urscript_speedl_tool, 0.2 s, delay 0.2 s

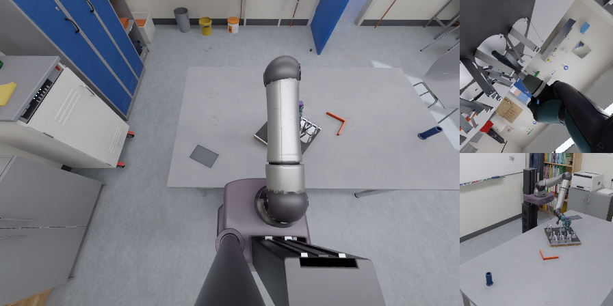R 415 675 582, 88 11 47, -48 13 87, 0, tips 35 65 102, 20 39 66, 6 37 66, -9 33 62, -22 32 59. Base. Camera 839, 0 91 41, 100 0 0

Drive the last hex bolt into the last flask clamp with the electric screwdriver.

speedl(in_tool([-0.002, -0.001, 0.000, 0.00, 0.00, 0.00]), a=5)
rq_move(255)
set_thumb([0.000, 0.000, 0.000])
set_index([0.000, 0.000, 0.000])
set_middle([0.000, 0.000, 0.000])
set_ring([0.000, 0.000, 0.000])
set_little([0.000, 0.000, 0.000])
set_base([0.000, 0.000, 0.00])
